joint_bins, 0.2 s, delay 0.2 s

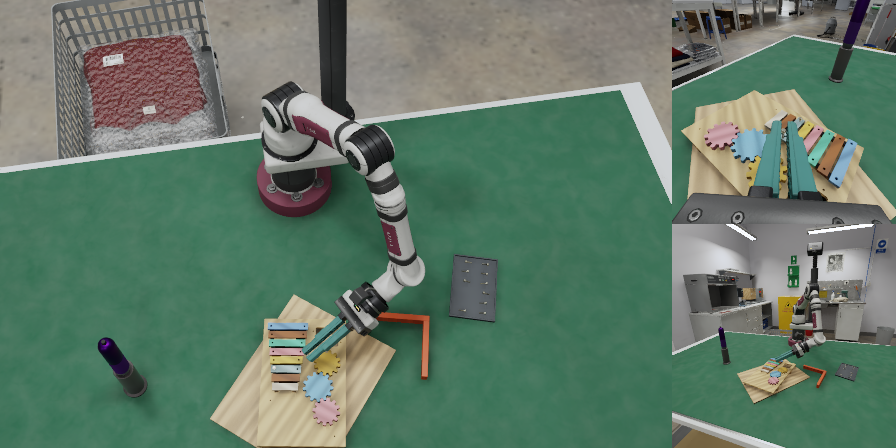R joints -27 55 105 -104 82 -44, 442 -23 88, 40 -83 -39, -90 -43 -3, 6. Camera 978 -49 1504, -50 7 -87, 16 99 -1

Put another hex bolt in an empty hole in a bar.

129 134 125 125 129 130 1
